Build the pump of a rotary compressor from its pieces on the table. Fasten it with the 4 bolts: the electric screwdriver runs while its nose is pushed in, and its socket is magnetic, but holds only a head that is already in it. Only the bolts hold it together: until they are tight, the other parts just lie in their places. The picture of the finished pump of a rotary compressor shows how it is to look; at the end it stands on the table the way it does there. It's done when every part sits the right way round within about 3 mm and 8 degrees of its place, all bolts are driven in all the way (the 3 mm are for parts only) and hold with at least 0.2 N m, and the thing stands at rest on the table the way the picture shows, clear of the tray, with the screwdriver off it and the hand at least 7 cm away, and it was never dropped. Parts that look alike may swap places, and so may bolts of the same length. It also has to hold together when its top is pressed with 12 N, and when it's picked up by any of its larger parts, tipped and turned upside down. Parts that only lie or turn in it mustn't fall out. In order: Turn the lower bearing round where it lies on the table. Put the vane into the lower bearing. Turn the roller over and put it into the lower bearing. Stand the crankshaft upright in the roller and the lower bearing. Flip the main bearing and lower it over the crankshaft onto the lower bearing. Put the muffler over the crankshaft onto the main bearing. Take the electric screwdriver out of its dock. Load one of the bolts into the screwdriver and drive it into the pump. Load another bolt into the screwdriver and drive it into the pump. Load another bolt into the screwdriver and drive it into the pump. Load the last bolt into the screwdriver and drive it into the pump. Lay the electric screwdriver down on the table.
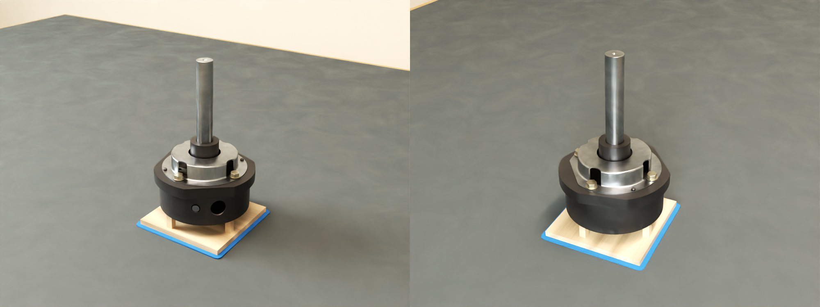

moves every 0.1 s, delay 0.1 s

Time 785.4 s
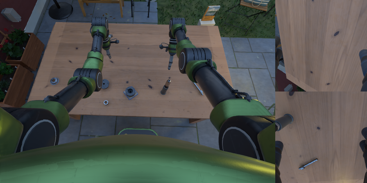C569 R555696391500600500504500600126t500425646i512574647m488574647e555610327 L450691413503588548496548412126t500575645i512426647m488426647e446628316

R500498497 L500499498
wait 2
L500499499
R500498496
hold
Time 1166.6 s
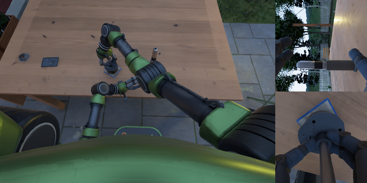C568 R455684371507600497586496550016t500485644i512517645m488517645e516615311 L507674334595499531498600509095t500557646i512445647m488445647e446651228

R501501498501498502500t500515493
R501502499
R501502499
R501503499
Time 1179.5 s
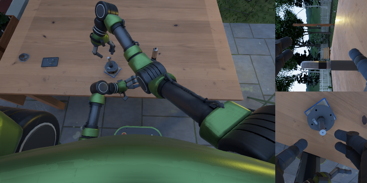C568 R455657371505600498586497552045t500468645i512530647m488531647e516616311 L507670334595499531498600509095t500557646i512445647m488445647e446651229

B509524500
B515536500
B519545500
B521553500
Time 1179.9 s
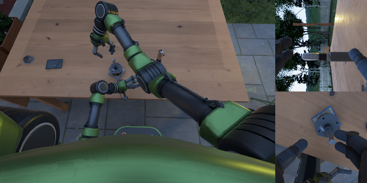C569 R453657371505600498587497550045t500468645i512530647m488531647e514616310 L504671333596499529498600509095t500556646i512445647m488445647e443651228

B523556500
B523556499
B521552500
B518546500
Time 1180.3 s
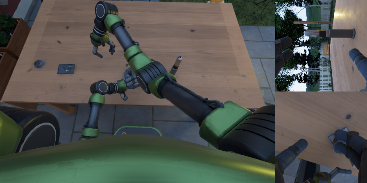C570 R451659369505600497586497551045t500468645i512530647m488531647e515618307 L502673331595499530498600509095t500556646i512445647m488445647e444653225

B515536500
B510525500
B505513500
hold
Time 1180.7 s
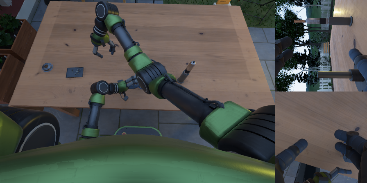C569 R454657371505600497586497550045t500468645i512530647m488531647e515616309 L505670333596499530498600509095t500556646i512445647m488445647e443650228

hold
hold
hold
hold
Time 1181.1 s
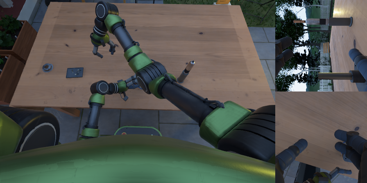C569 R456656370505600498587497550045t500468645i512530647m488531647e515615309 L506669332596499529498600509095t500556646i512445647m488445647e444650228

hold
hold
hold
hold
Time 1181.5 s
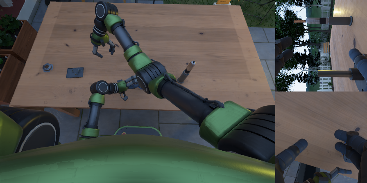C569 R456656370505600498587497550045t500468645i512530647m488531647e516615309 L507670332596499529498600509095t500556646i512445647m488445647e445650227

hold
hold
hold
hold
